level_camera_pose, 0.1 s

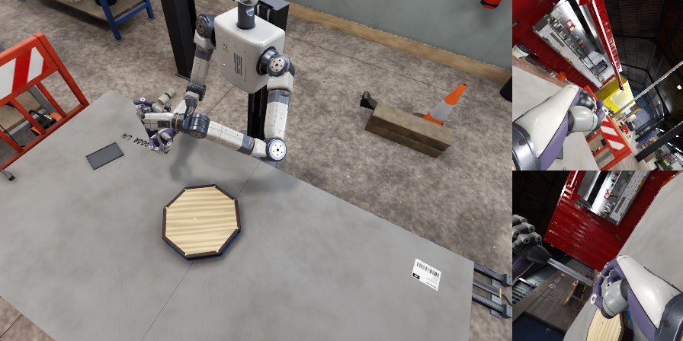R -333 858 637, 47 -21 -86, -88 -2 -48, 0, tips 18 41 106, 19 53 107, 6 45 63, -10 43 56, -22 42 51. L -380 656 690, -73 -8 68, 67 15 73, 0, tips 36 -63 103, 20 -36 70, 5 -34 70, -9 -31 65, -21 -29 64. Base. Camera 1048, 4 84 54, 100 -5 0
R417715409547479414412498452000t500500500i500500500m500500500r500500500l500500500 L405664423427492568567515573000t500500500i500500500m500500500r500500500l500500500 B500500500

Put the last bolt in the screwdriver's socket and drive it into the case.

R417715409551479416414498448000t501503498i501496497m500500501 Lt499497499i501492487m499488490r499489490l499489483
